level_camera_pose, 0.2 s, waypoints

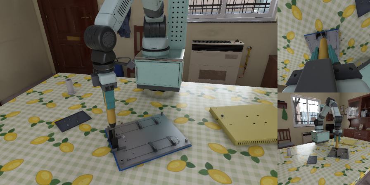R -116 327 552, 1 100 0, -37 0 93, 31. Camera 1282, -2 46 89, 100 4 0
R471582388501600500463500593031

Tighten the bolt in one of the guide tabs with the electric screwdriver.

R471583388501600500463500593000
